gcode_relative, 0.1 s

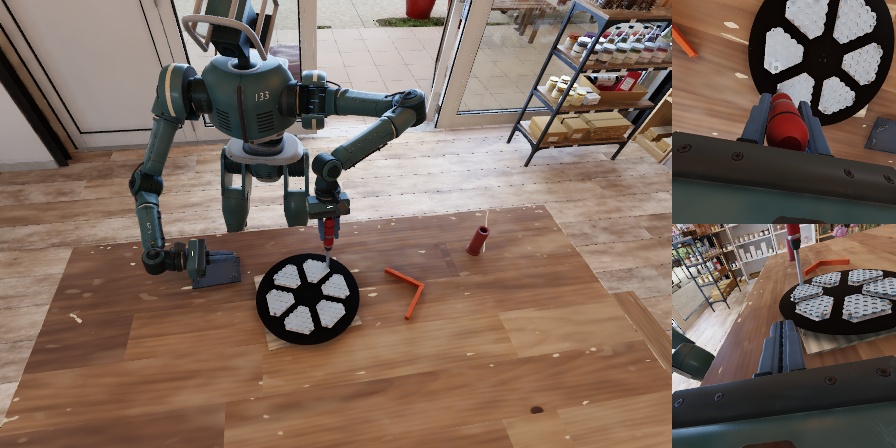R 472 -12 99, -23 96 -13, 97 23 0, 2. L 453 278 197, 26 6 -96, 24 -97 0, 30. Base. Camera 1100 282 983, -66 1 -75, -2 100 4

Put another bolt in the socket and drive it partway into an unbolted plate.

T1 G91 G1 X0.0 Y0.0 Z0.0 A0.0 B0.0 C0.0 S0.0
T2 G91 G1 X0.9 Y-0.2 Z2.2 A0.0 B0.0 C0.0 S0.0
